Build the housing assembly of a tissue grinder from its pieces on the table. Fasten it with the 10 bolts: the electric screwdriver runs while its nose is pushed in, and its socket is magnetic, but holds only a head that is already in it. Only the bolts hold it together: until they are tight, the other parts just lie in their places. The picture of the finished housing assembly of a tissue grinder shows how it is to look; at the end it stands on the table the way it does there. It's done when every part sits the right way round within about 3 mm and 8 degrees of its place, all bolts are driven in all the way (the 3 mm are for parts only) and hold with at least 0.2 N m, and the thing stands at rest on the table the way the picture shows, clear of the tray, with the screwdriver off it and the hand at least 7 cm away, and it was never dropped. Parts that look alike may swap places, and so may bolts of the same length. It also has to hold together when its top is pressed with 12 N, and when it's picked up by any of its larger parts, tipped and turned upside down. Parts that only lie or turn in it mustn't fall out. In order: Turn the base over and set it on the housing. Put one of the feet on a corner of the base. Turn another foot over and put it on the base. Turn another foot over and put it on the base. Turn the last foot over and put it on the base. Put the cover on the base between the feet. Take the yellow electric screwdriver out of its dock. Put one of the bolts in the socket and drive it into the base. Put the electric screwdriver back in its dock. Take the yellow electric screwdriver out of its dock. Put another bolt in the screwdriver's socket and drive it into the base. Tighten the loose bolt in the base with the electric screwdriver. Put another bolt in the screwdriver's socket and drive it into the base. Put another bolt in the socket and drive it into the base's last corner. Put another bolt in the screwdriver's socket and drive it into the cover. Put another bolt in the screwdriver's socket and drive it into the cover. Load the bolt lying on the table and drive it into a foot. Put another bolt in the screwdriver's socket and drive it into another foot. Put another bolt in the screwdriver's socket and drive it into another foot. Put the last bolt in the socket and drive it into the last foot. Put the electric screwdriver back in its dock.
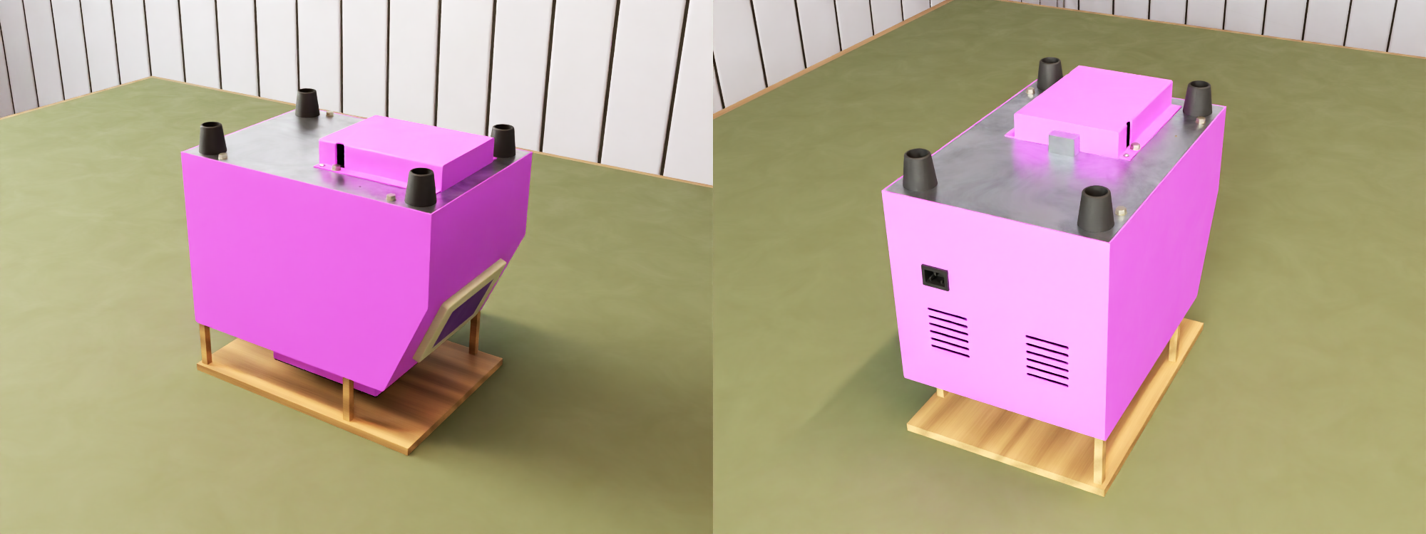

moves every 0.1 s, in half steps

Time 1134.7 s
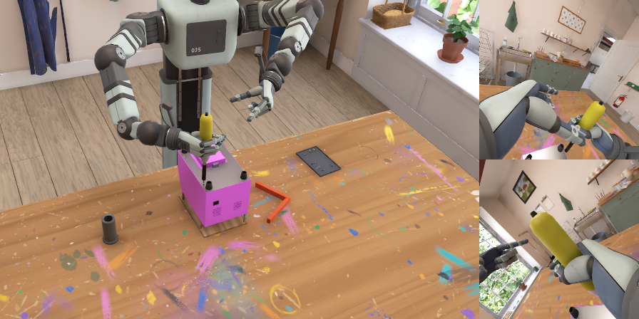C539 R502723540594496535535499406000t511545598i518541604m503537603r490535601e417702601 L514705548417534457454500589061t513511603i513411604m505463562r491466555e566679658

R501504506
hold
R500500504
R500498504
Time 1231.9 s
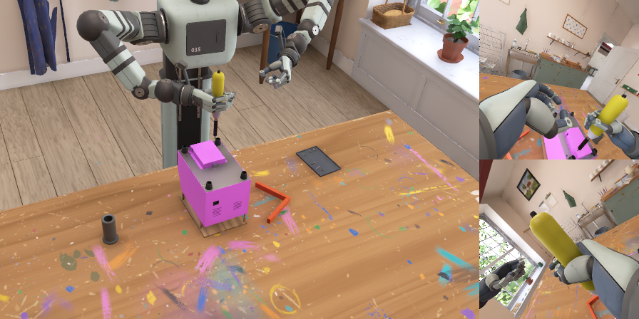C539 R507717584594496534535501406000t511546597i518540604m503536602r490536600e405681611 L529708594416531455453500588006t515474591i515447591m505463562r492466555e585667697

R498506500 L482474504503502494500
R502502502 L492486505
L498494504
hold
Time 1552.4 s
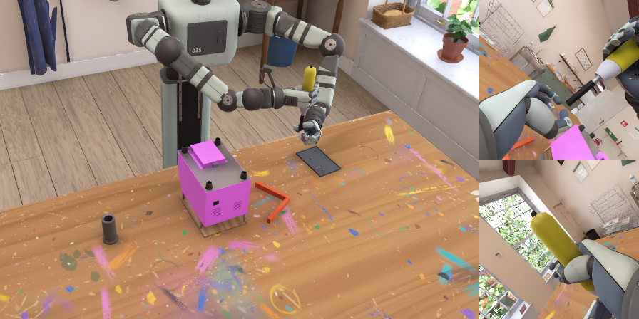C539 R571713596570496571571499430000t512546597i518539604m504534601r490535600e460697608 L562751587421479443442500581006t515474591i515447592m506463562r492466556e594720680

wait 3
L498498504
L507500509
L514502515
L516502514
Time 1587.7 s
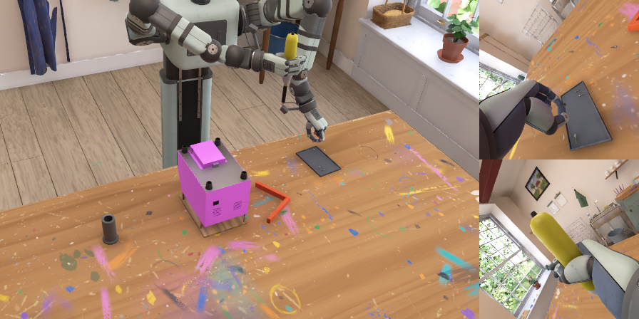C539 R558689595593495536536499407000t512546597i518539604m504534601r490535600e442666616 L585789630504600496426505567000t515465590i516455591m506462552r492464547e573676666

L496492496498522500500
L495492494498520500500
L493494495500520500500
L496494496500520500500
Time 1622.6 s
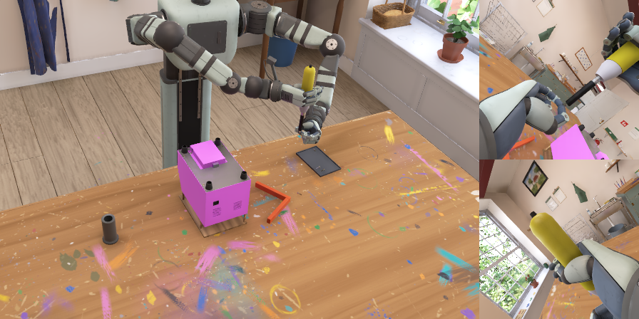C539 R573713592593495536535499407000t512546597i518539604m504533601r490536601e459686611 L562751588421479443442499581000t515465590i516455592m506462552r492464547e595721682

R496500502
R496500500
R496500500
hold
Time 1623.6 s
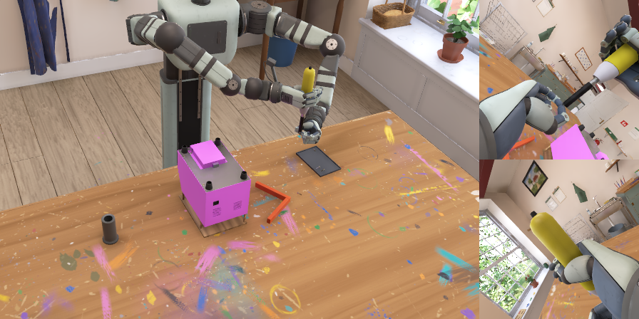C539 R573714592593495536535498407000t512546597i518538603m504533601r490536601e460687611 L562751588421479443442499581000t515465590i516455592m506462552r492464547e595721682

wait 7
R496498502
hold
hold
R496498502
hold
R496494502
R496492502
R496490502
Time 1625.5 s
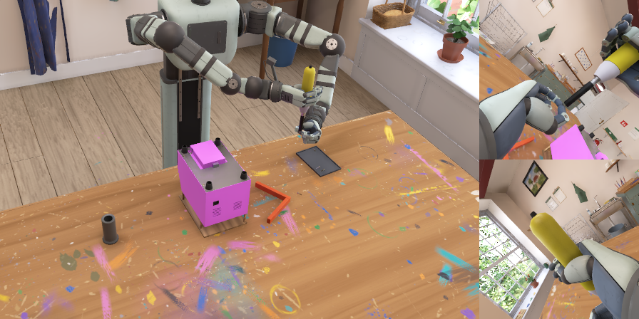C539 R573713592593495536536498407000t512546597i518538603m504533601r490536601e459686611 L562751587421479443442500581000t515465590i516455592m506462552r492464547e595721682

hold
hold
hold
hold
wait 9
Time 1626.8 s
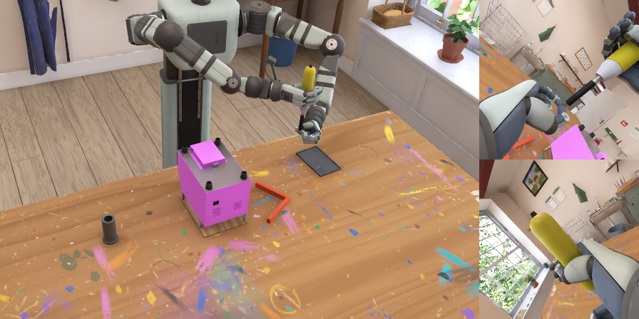C539 R573713592593495536535499407000t512546597i518538603m504533601r490536601e459686611 L562751588421479443442499581000t515465590i516455592m506462552r492464547e595721682

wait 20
Lt500495497
hold
hold
hold
hold
hold
hold
hold
R498498500
hold
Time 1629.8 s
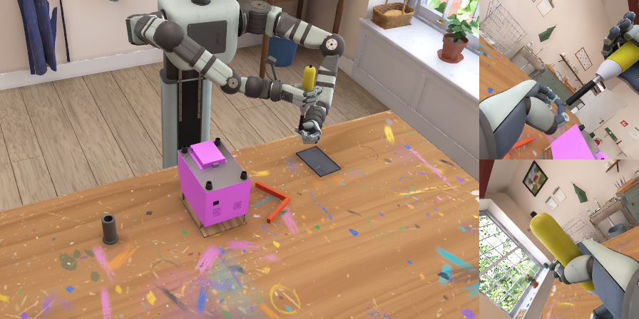C539 R574713592593495535535499407000t512546597i518538603m504533601r490536601e459686611 L562751588421479443442499581000t515465590i516455592m506462552r492464547e595721682

R496498502
R496498502
R496500502
hold
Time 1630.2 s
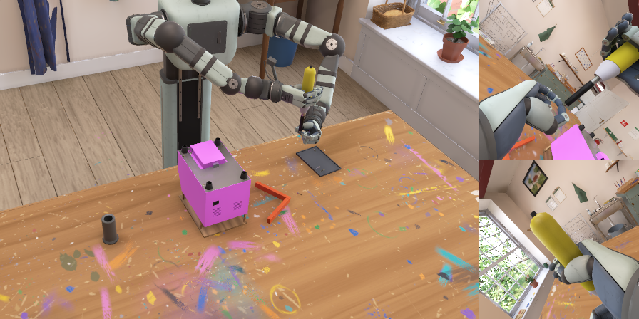C539 R574713592593495536535499407000t512546597i518538603m504533601r490535601e460686611 L562751588421479443442499581000t515465590i516455592m506462552r492464547e595721682

hold
R496498502
hold
hold
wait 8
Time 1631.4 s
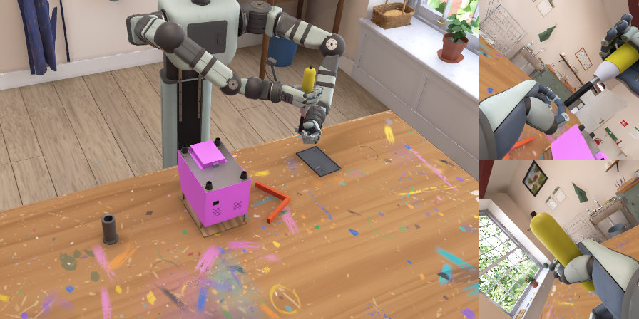C539 R574713592593495536535499407000t512546597i518538603m504533601r490536601e460686611 L562751588421479443442499581000t515465590i516455592m506462552r492464547e595721682

R496498502
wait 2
R496498502
hold
R496496502
R496492502
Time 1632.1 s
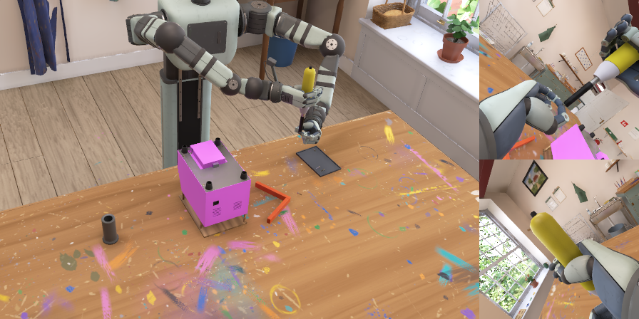C539 R574714592593495536535499407000t512546597i518538603m504533601r490536601e460686611 L562751588421479443442499581000t515465590i516455592m506462552r492464547e595721682

R496490500
R496490500
R496490502
hold
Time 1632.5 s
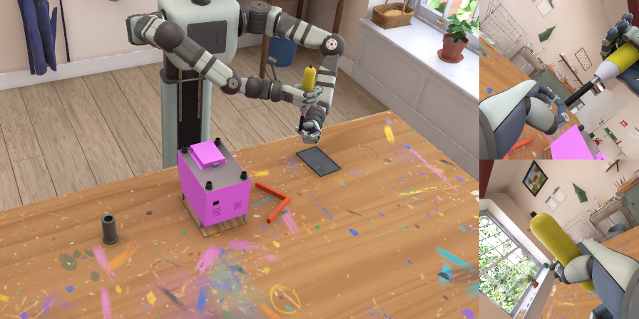C539 R574713592593495536536499407000t512546597i518538603m504533601r490536601e460686611 L562751587421479443442500581000t515466590i516455592m506462552r492464547e595721682

hold
hold
hold
hold
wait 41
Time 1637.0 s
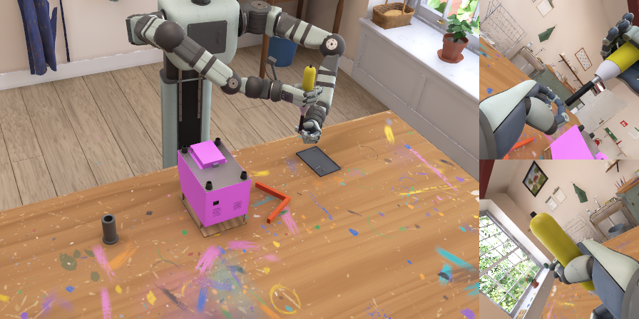C539 R574713592593495536536499407000t512546597i518538603m504533601r490536601e459686611 L562751587421479443442500581000t515466590i516455592m506462552r492464547e595721682

Lt500498499i500503499
Lt500501500i500499500
hold
Lt500501500
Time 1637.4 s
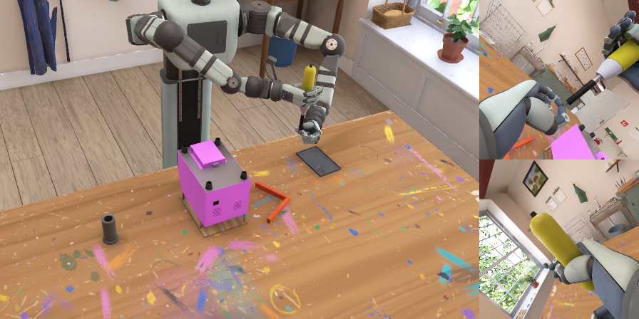C539 R574712592593495536535498407000t512546597i518538603m504533601r490535601e459686611 L562751588421479443442499581000t515466590i516454592m506462552r492464547e595721682

Lt500502500i500498500
Lt500504500i499496500m500501504r500501503
Lt500507500i499493500m500502506r500502505
Lm500502506r500502505
Lm500500505r500501505
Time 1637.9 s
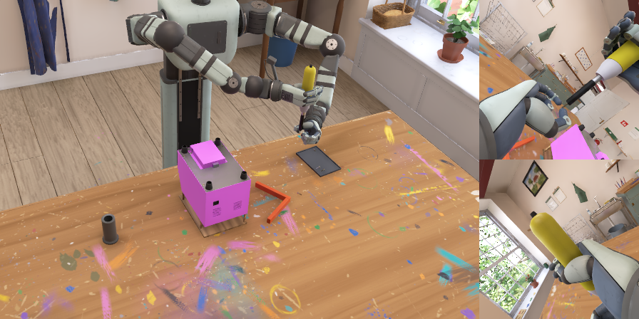C539 R574712592593495536535499407000t512546597i518538603m504533601r490535601e459686611 L562751588421479443442499581004t515472590i515448592m506464558r492466552e595721682

Li500499500m500499504
hold
hold
Lr500500501
L498498502
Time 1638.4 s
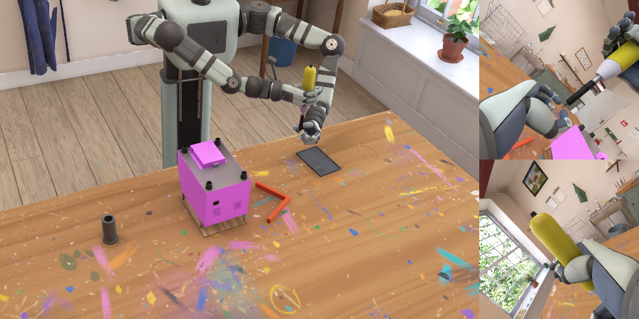C539 R574712592593495536535499407000t512546597i518538603m504533601r490535601e459686611 L562751588421479443442499581006t515474590i515447592m506463562r492467555e595721682

L505500508
L514502515
L518504516
L516502514
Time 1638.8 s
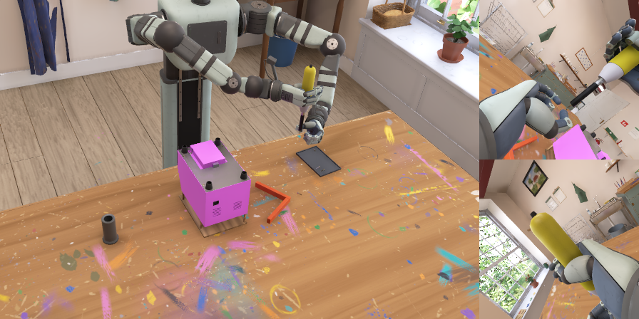C539 R574712592593495536535499407000t512546597i518538603m504533601r490535601e459686611 L565752590421479443442499581006t515474590i515447592m506463562r492467555e596721684

L509500511
R496496500
hold
hold
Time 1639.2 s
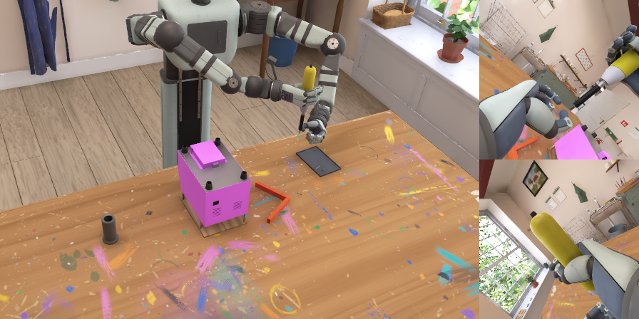C539 R574712592593495536535499407000t512546597i518538603m504533601r490535601e459686611 L567752591421479443442499581006t515474590i515447592m506463562r492467555e596721685

hold
hold
hold
hold
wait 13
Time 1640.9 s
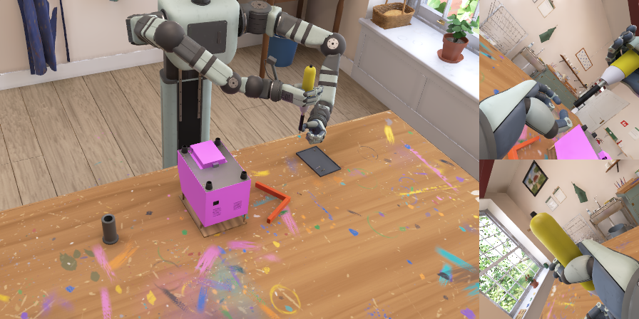C539 R574712592593495536535499407000t512546597i518538603m504533601r490535601e459686611 L566752591421479443442499581006t515474590i515447592m506463562r492467555e596721685

hold
hold
hold
hold
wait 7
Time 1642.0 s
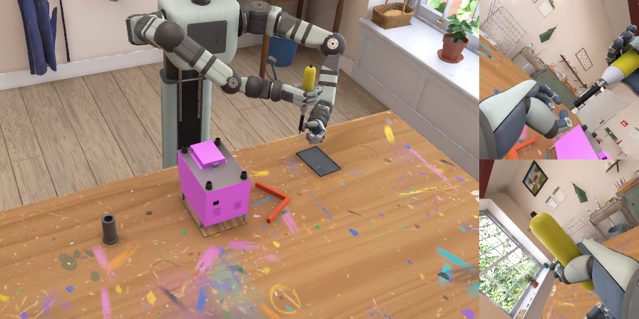C539 R574712592593495536535499407000t512546597i518538603m504533601r490535601e459686611 L566752591421479443442499581006t515474590i515447592m506463562r492467555e596721685

hold
hold
hold
hold
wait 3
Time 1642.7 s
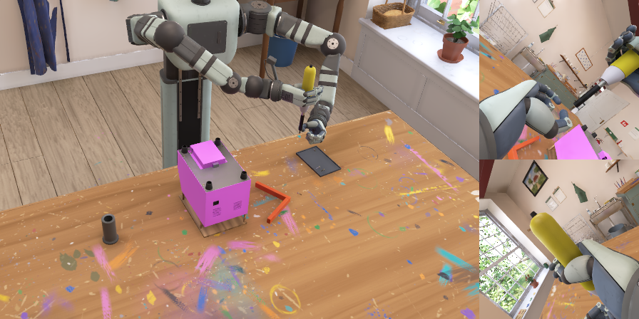C539 R574712592593495536535499407000t512546597i518538603m504533601r490535601e459686611 L566752591421479443442499581006t515474590i515447592m506463562r492467555e596721685

hold
hold
hold
hold
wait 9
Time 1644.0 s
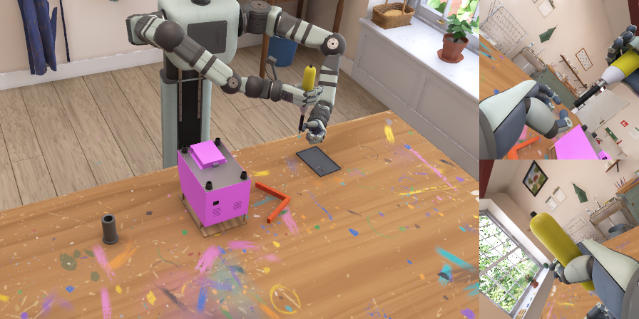C539 R574712592593495536535499407000t512546597i518538603m504533601r490535601e459686611 L566752591421479443442499581006t515474590i515447592m506463562r492467555e596721685

hold
hold
hold
hold
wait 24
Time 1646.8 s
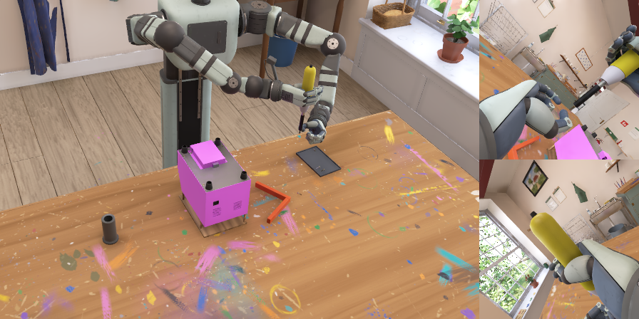C539 R574712592593495536535499407000t512546597i518538603m504533601r490535601e459686611 L566752591421479443442499581006t515474590i515447592m506463562r492467555e596721685

R494496503
R488498499
R477498494
R459498488498500502500
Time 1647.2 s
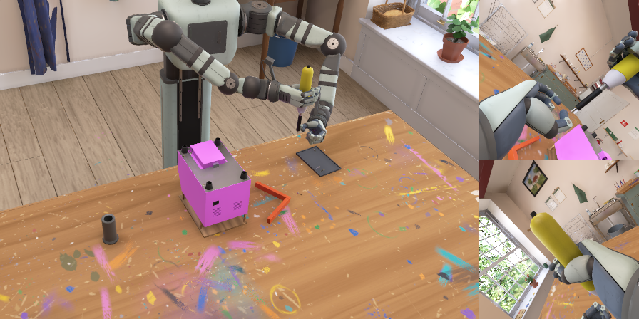C539 R571713591593495535535499406000t512546597i518538603m504533601r490535601e458685611 L567752591421479443442499581006t515474590i515447592m506463562r492467555e596721685

R444498484
R433500479498500504500 L494496501
R427502478 L492492501500500498500
R425502476 L486480500502500496500
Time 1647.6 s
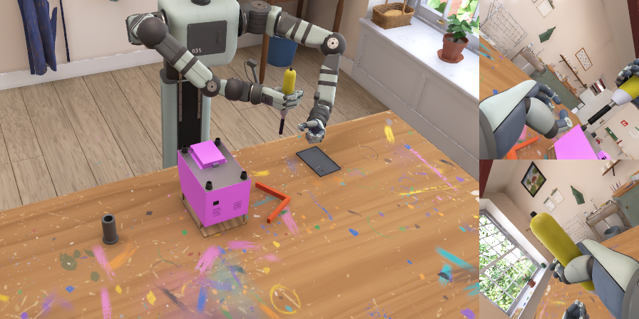C539 R557714586594497535535499406000t512546597i518538603m504533601r490535601e447682608 L566751590420480443442500581006t515474590i515447592m506463562r492467555e596721685

R425502476498500504500 L478468498505500491500
R425502476 L465452496509500487500
R423502476498500502500 L455438495510500485500
R423500478498498502500 L449432493512500483500
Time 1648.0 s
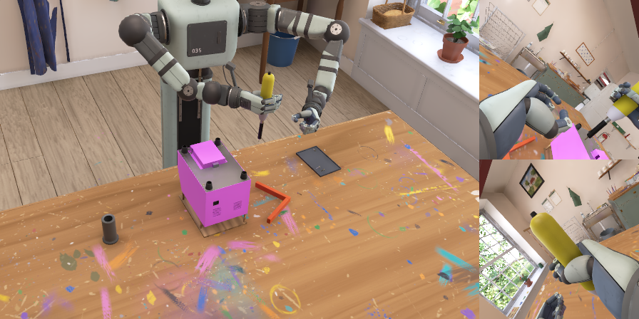C539 R543714581594499535535499406000t512546597i518538603m504533601r490535601e435681607 L559743589419489442442500581006t515474590i515447592m506463562r492467555e598710687

R425502478498498504500 L447428494514500480500e500428516
R425502476498500504500e441506498 L447426494514500480500
R425500476 L447424494514500480500
R425502478498500504500 L445426492514500480500
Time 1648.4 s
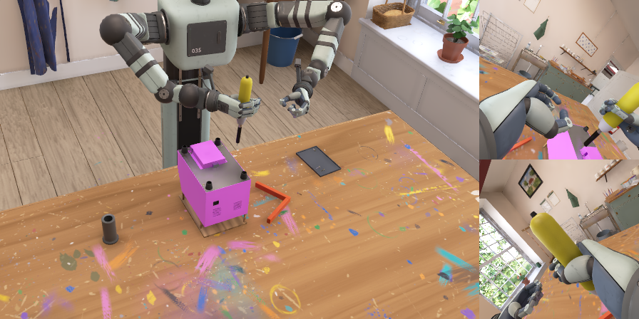C539 R527715575594501535535499406000t512546597i518538603m504533601r490535601e421681607 L548728587419506442442500581006t515474590i515447592m506463562r492467555e597694691

R427500478 L443426492514500480500
R436504481 L443426492514500480500
R448508485498498502500 L447426492514500480500
R465510492 L453434493512500483500
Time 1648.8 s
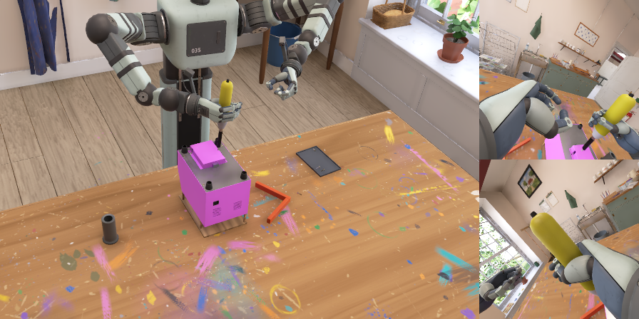C539 R512717570593503535535498407000t512546597i518538603m504533601r490535601e412682608 L535711585421526444442500581006t515474590i515447592m506463562r492467555e589676691

R479510496498500502500 L461446496510500485500
R494510499 L474462499507500489500
R500506502 L486476500503500494500
R502502504 L494488501502500498500
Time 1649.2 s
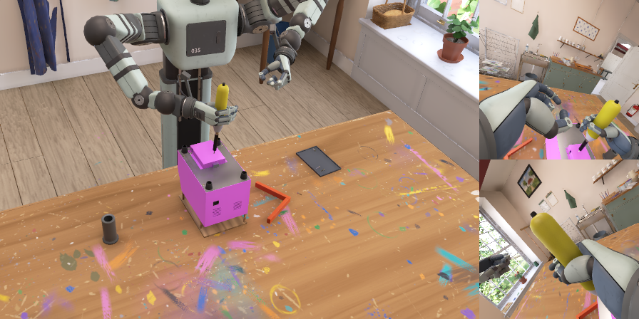C539 R510719570594503535535498406000t512546597i518538603m504533601r490535601e410684608 L530705584423533445442500581006t515474590i515447592m506463562r492467555e582666691

hold
hold
hold
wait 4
Lt500501501i500499502
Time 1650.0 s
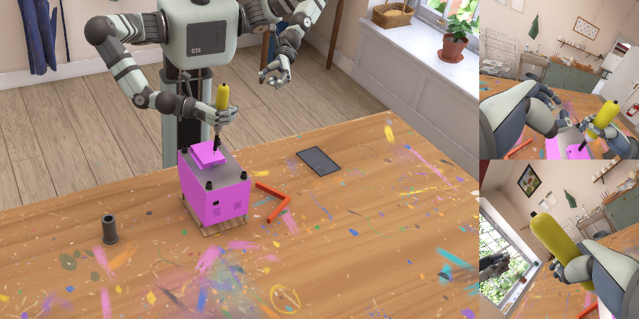C539 R511720570594503535535498406000t512546597i518538603m504533601r490535601e410684608 L530704584424534445442500581006t515474590i515447592m506463562r492467555e581665690

Lt500506508i498492509
Lt500518513i497479513
Lt500528512i498470509
Lt500527506i500475503
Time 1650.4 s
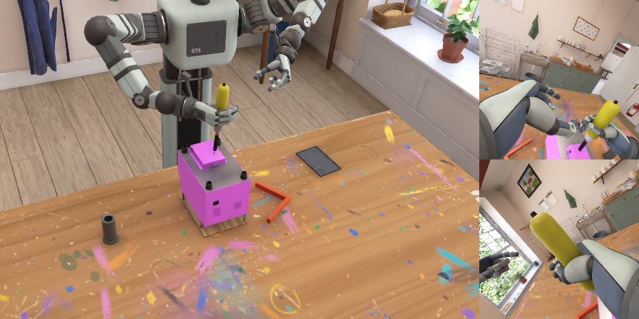C539 R511720570594503535535498406000t512546597i518538603m504533601r490535601e410684608 L530704584424534445442500581043t515497605i512419605m506463562r492467555e581665690

Lt498519500i501486499
hold
hold
hold
hold
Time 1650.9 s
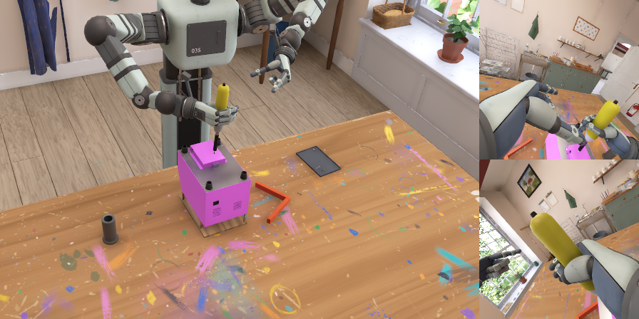C539 R511720570594503535535498406000t512546597i518538603m504533601r490535601e410684608 L530704584424534445442500581060t513510603i513411604m506463562r492467555e581665690

hold
hold
hold
hold
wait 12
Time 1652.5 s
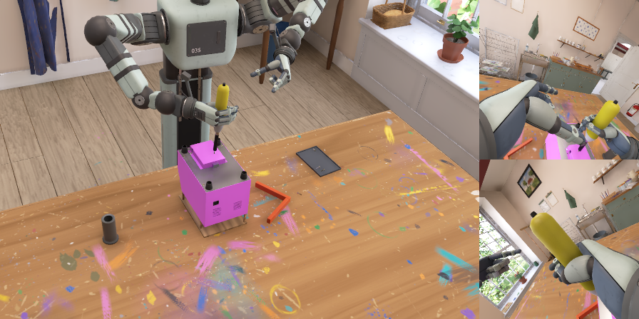C539 R511720570594503535535498406000t512546597i518538603m504533601r490535601e410684608 L530704584424534445442500581061t513510603i513411604m506463562r492467555e581665690

hold
hold
hold
hold
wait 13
